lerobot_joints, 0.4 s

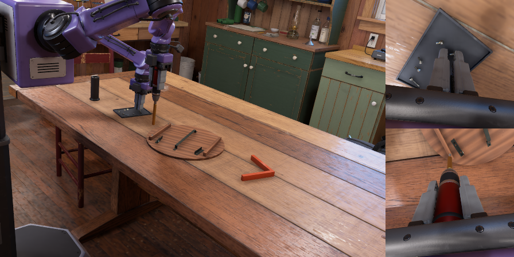R joints 133 44 45 118 -45 -79 -109, 437 -183 227, 0 0 -100, 15 -99 0, 31. L joints 79 21 75 70 -68 -84 -84, 554 100 28, -4 2 -100, 36 -93 -3, 9. Torso joints 766. Base. Camera -372 -1288 639, 62 68 -38, 76 -63 12
{"right_j1.pos": 133.3, "right_j2.pos": 43.7, "right_j3.pos": 44.6, "right_j4.pos": 118.5, "right_j5.pos": -45.4, "right_j6.pos": -78.9, "right_j7.pos": -108.7, "right_grip.pos": 33, "left_j1.pos": 78.9, "left_j2.pos": 20.5, "left_j3.pos": 75.1, "left_j4.pos": 69.6, "left_j5.pos": -68.2, "left_j6.pos": -84.4, "left_j7.pos": -83.7, "left_grip.pos": 10, "t1.pos": 765.7, "forward.pos": 0.0, "left.pos": 0.0, "turn_left.pos": 0.0}

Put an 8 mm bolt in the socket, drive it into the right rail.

{"right_j1.pos": 133.4, "right_j2.pos": 43.7, "right_j3.pos": 44.6, "right_j4.pos": 118.5, "right_j5.pos": -45.3, "right_j6.pos": -79.0, "right_j7.pos": -108.6, "right_grip.pos": 0, "left_j1.pos": 76.4, "left_j2.pos": 20.1, "left_j3.pos": 78.9, "left_j4.pos": 68.3, "left_j5.pos": -68.0, "left_j6.pos": -89.7, "left_j7.pos": -117.8, "left_grip.pos": 10, "t1.pos": 765.9, "forward.pos": 0.0, "left.pos": 0.0, "turn_left.pos": 0.0}
